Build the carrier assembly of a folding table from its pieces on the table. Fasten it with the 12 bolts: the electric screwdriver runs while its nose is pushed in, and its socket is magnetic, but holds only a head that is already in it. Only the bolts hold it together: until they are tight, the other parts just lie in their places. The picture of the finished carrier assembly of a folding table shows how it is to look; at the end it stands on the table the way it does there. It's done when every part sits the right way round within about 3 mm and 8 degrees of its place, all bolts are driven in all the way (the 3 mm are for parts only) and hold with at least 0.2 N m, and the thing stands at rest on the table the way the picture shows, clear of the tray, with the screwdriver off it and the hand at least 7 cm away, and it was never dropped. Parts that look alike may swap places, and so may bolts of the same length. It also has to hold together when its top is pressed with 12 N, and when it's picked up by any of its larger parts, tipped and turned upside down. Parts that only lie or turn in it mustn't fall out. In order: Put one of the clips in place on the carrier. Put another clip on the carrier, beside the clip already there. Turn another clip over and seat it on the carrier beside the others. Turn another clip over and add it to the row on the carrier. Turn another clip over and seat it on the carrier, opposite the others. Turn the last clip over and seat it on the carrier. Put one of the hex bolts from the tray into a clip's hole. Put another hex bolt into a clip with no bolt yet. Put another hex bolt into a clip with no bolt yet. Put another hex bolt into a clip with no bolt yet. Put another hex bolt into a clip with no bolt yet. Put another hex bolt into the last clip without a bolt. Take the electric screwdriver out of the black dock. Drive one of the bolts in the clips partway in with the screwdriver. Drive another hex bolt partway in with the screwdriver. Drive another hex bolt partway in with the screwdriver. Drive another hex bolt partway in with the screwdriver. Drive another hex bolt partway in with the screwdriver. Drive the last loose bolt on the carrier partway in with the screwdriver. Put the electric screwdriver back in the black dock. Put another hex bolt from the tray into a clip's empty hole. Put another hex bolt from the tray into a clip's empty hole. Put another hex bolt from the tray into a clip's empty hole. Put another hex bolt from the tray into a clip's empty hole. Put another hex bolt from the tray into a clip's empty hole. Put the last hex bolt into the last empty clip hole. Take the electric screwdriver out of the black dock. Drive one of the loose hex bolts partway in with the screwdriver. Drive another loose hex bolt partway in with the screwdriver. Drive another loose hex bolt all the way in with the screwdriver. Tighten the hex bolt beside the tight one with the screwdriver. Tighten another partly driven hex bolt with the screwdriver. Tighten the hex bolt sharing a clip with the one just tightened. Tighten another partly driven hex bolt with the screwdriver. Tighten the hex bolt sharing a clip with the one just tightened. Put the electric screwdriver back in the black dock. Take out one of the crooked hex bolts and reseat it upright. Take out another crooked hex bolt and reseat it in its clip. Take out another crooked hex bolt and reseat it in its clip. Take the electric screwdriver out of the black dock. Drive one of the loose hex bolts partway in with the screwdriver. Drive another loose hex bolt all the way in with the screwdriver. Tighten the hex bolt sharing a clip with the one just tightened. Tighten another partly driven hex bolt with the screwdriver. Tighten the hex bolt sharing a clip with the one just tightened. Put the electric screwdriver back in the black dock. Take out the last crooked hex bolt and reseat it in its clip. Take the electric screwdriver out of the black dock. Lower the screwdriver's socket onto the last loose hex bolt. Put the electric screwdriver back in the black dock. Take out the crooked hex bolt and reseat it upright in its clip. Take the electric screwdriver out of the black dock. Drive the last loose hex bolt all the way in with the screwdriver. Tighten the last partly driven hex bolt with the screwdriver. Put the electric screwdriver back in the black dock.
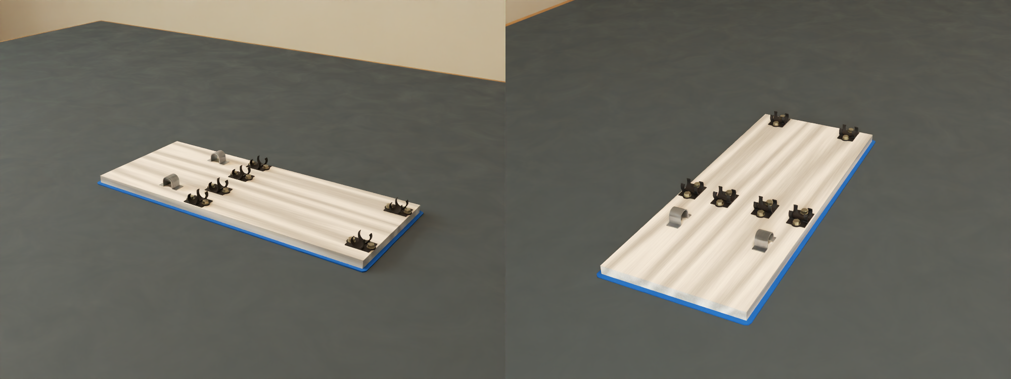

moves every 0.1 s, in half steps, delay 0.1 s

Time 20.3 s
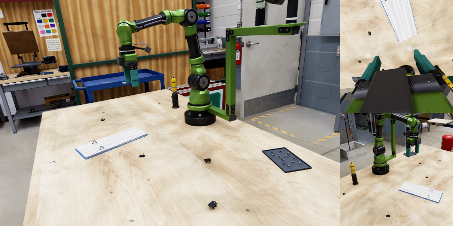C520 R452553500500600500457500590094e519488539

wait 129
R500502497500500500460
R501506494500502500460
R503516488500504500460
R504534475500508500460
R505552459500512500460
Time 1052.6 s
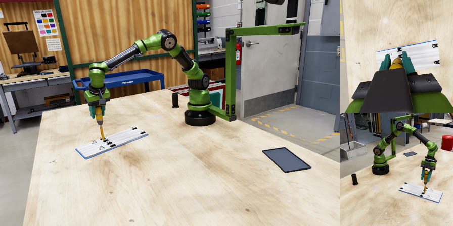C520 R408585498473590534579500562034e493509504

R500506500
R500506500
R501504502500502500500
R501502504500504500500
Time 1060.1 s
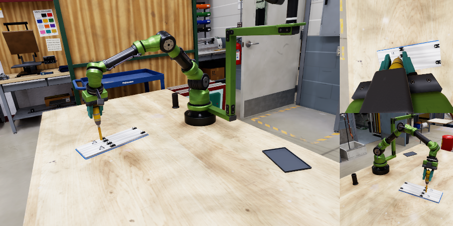C520 R406584496473590534577499564034e492511503

R502500503
R502500503
R502500503
R502500503
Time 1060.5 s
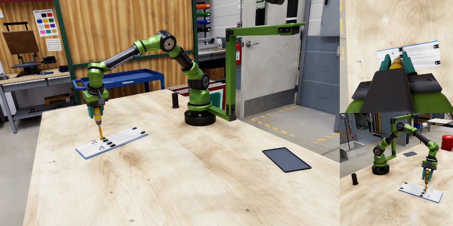C520 R407584497473590534577499564034e492510503

R502502503
R502502503
R502500503
R502500503
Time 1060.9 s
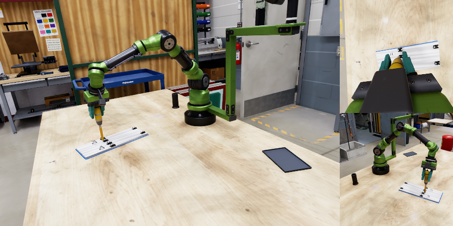C520 R407585497473590534577499564034e493510504

hold
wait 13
R500498500
R498498501500496500500
R498498501500494500500
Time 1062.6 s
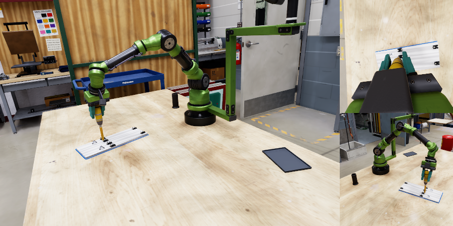C520 R407585498473590534576499565034e493509504

hold
hold
hold
hold
hold
hold
R500498500
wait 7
R500498500500502500500
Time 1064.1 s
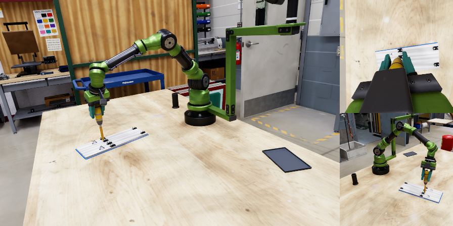C520 R407585498472590533575499566034e493509504

R500498500500504500500
R502500499500504500500
R503500500500506500500
R503500500500506500500
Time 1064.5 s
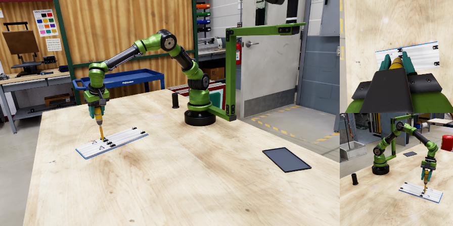C520 R407585498473590534577499563034e493510504

R500500500500506500500
hold
hold
hold
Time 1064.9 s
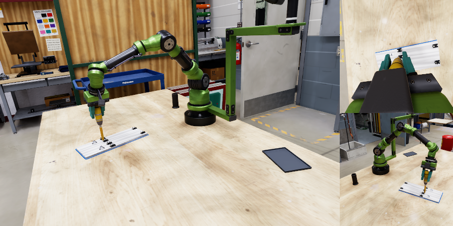C520 R407585498474590535579499561034e492510503

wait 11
R500502500
R500504500
R500506500
R500504500
R501502502
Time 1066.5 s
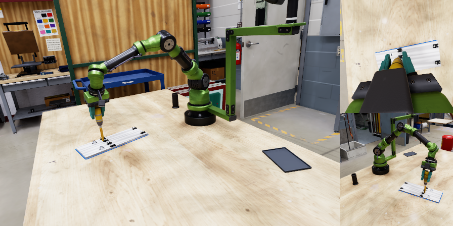C520 R407586498474590535579499561034e492511503

R504500502
R504500502
hold
hold
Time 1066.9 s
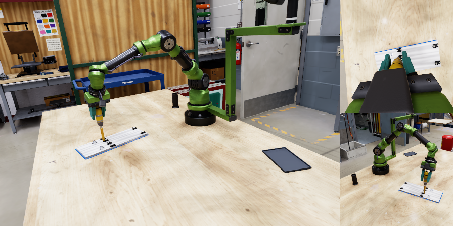C520 R408586498474590535579499561034e493510503

hold
hold
R500500500
hold
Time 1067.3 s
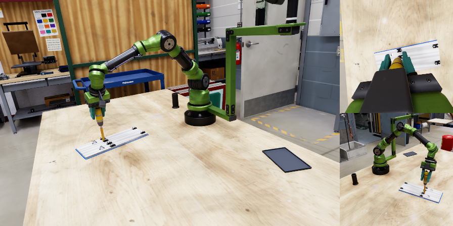C520 R408586498474590535579499561034e493510503

hold
hold
hold
hold
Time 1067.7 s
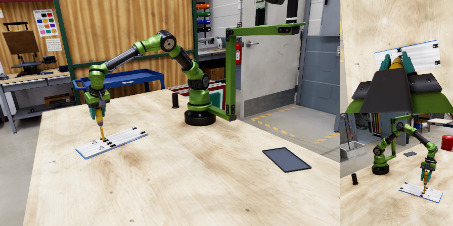C520 R408586498474590535579499561034e493510503

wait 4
R502500499
R502502499
R500506500
R500508500
R500510500
R502510499
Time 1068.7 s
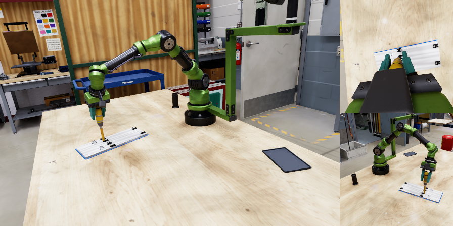C520 R408587498474590535579499561034e492510503

hold
hold
hold
R500508500
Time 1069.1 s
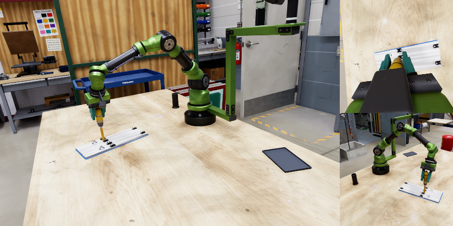C520 R408587498474590535579499561034e492510503

hold
hold
hold
hold
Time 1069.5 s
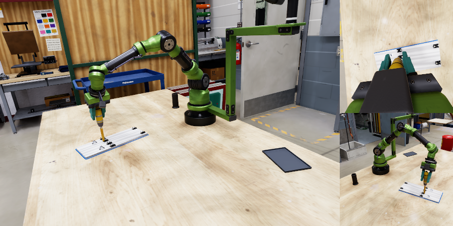C520 R408587498474590535579499561034e492511503

hold
hold
R502504499
R502500499
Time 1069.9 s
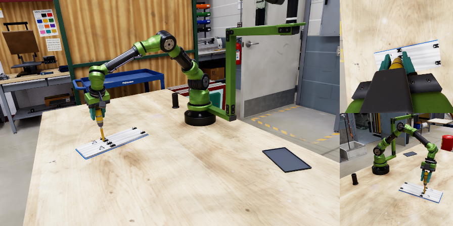C520 R408587498474590535579499561034e492511503

R500500500
R500500500
hold
hold
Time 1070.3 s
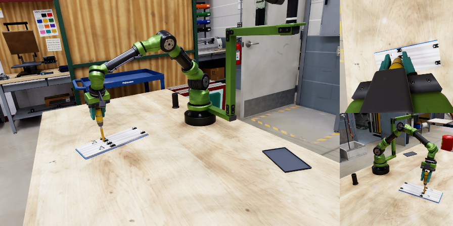C520 R408587498474590535579499561034e492510503

hold
hold
hold
hold
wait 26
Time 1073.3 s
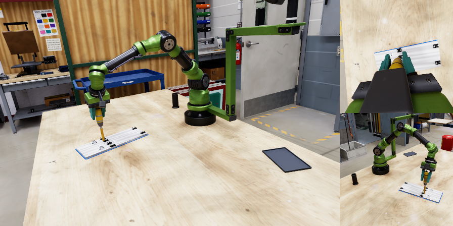C520 R408587498474590535579499561034e492510503

hold
hold
hold
hold
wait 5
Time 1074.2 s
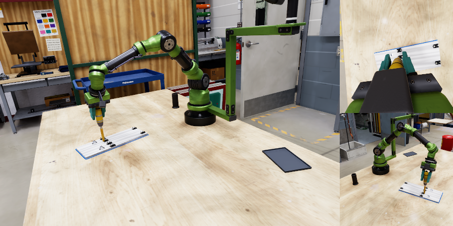C520 R408587498474590535579499561034e492510503

hold
hold
hold
R500500497502500499500
R498500494505500496500
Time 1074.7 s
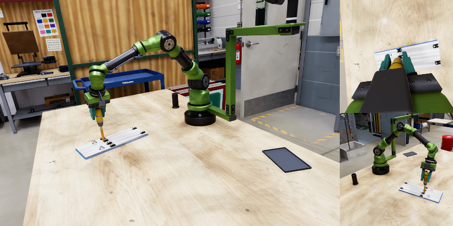C520 R408587498474590535579499561034e492511503

R497500490509500496500
R495500486514502495500
R495500484517502493500
R494502482519500492500
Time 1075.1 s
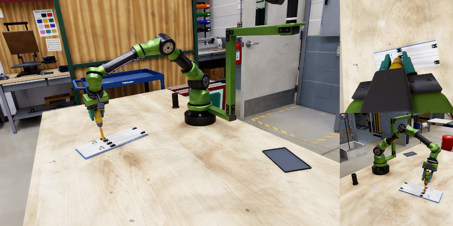C520 R407586496477587543580491560034e489517498

R493502480519500492500
R493504480519500492500
R493506480519500492500
R493506480520500493500
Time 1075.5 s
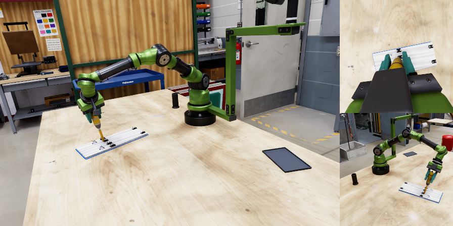C520 R405587492482581555579478558034e484528493

R493508480519500492500
R493508483517500493500
R495508486513498493500
R496508491509498496500
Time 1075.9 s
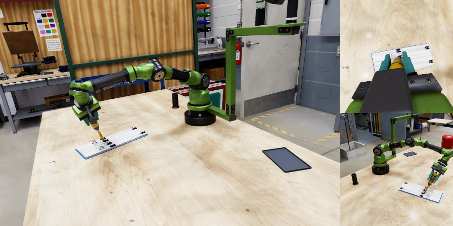C520 R404587488486574566577466554034e478543491

R496506495505500496500
R499502498
R498498501
R500488503
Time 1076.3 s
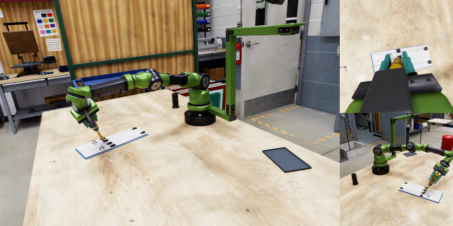C520 R404588486486571569576463553034e475548492

R501480502
R500476500
R503482500497500502500
R507488503491500504500
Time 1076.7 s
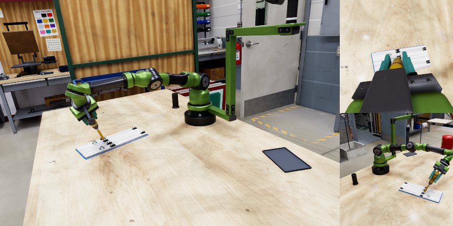C520 R404584487487572568576463553034e476545492

R512492499482500506500
R516494498476500508500
R522494499471498511500
R523496498469498512500
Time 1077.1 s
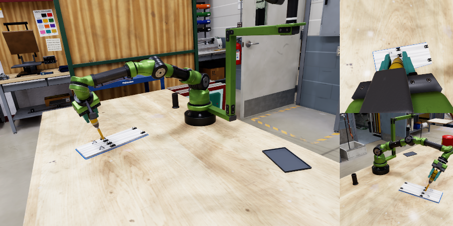C520 R406583487483580557578475558034e485527493

R522498499468498511500
R519500499474496509500
R514500499479496508500
R510500500486498505500
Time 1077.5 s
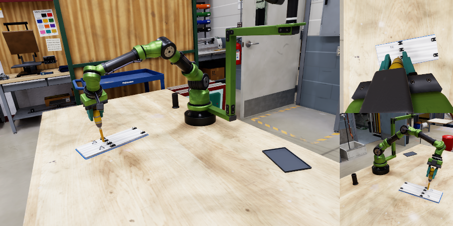C520 R411583486475589539578494563034e494513498

R506498501
R502498499497500500500
hold
hold
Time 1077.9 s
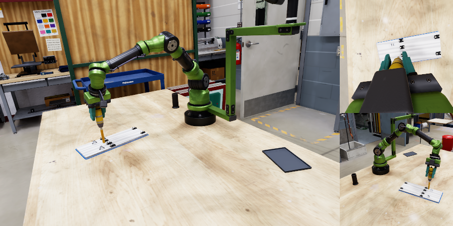C520 R412583486474590534577499563034e495511500

hold
Re505502494
hold
R502500499
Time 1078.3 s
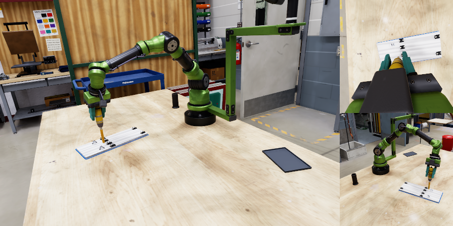C520 R412583486474590534577499563034e495512499

hold
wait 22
R501498502
R502500503
R502500503
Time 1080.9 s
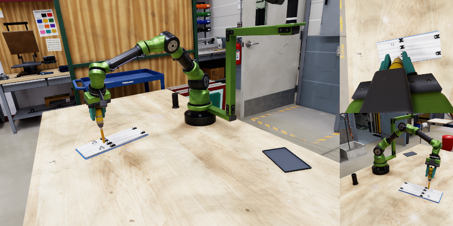C520 R412583487474590534577499563034e496512499

R502500503
R502500503
R502502503
R504500505
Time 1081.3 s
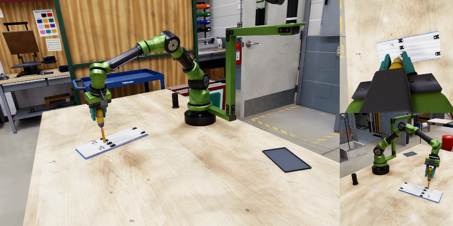C520 R412584488473590534577499563034e496511499

R504500505
R502500503
R502500503
R502500503
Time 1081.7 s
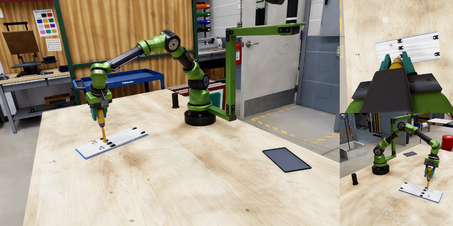C520 R413584489474590534577499563034e496510500

R502500503
R502500503
R504500505
hold
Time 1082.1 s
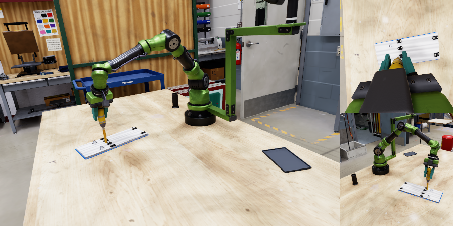C520 R413584489473590534577499563034e497510500

R502500503
R504502505
hold
R501500502
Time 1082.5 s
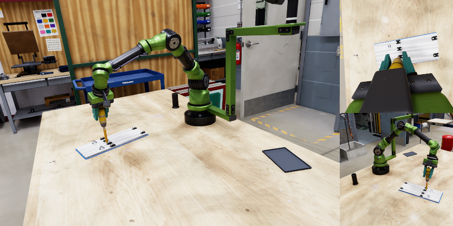C520 R414585490474590534577499563034e497509500

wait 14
R502498499500498500500
R502498499500496500500
hold
hold
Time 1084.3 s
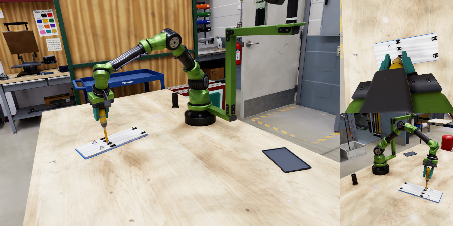C520 R414585490473590534576499565034e498509501

hold
hold
R500498500
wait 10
R500502500
R500506500
R500508500
R500506500
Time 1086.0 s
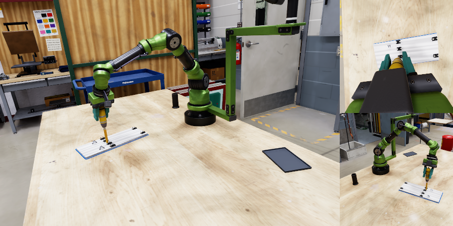C520 R414586490473590534576499565034e497509501

R500504500
hold
hold
hold
